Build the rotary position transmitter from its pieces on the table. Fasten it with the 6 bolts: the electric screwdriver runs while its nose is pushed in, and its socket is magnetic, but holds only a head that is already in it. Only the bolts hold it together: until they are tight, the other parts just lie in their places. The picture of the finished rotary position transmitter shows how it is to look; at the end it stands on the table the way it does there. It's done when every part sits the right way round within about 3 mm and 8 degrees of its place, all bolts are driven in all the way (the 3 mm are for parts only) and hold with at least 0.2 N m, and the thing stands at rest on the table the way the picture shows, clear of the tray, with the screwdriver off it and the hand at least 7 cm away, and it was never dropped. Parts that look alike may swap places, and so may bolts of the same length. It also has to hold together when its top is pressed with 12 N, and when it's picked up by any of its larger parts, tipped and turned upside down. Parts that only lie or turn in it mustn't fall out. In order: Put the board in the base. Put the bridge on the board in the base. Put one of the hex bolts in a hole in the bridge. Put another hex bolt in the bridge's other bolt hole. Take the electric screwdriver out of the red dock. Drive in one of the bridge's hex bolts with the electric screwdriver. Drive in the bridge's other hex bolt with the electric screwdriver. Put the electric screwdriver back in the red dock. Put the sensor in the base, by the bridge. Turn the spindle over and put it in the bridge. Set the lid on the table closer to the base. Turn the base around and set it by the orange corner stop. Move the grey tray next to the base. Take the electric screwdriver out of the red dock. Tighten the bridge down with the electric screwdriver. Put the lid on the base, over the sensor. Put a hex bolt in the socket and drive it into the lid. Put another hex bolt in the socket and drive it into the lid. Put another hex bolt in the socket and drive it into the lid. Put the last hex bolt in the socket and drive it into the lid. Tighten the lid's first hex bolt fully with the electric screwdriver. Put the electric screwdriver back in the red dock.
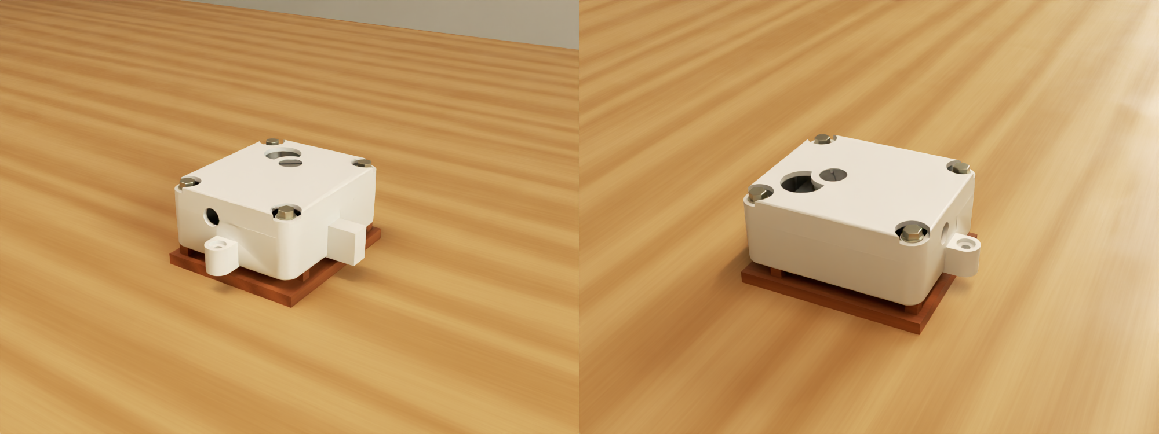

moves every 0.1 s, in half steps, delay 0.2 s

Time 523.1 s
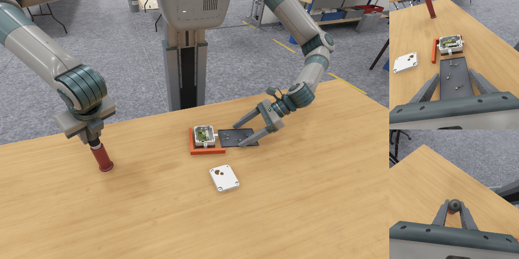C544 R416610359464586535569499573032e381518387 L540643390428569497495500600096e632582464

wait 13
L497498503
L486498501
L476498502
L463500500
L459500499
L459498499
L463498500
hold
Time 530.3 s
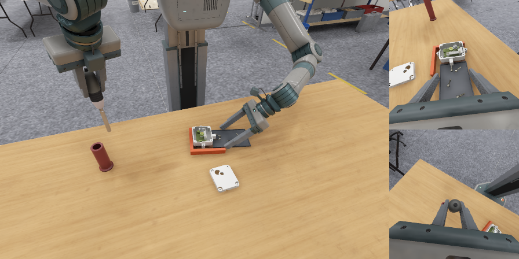C544 R429572365468588534576502565032e380499390 L526643389429570496495500600096e622591462

R615522551494554493500 L481494505
R613524552497554495500
R613524552497554495500 L481494505
R614524549499554494500
R617524551501554494500
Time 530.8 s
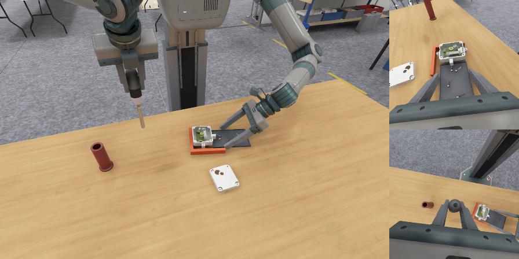C544 R453576375485591539594501533032e387499385 L526643389429571496495500600096e622591461

R617524551503554495500
R613522554505554495500
R611522552507554496500
R609522553509552496500e547512475
R608524551511550495500
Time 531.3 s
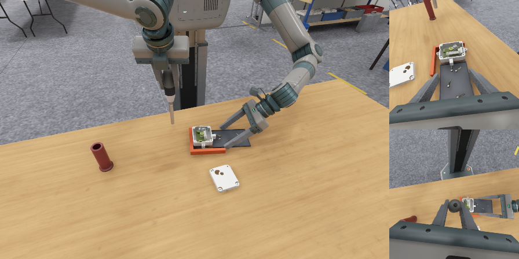C544 R480582386505591541600499491032e395501380 L526643389430571496495500600096e622590461

R601528546509544496500
R590536541509536496500
R573544532508526498500
R557550524505516497500
R537552516501510498500
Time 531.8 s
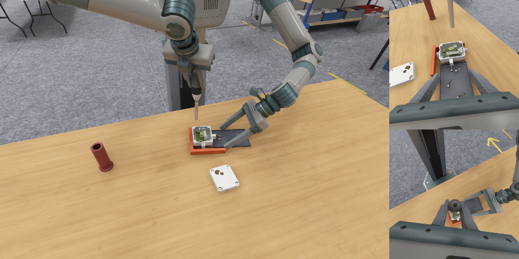C544 R502588396520588544592499460032e405504375 L526643389430571496495500600096e621590461

R521552511
R508544506
R501534504500502500500
hold
hold
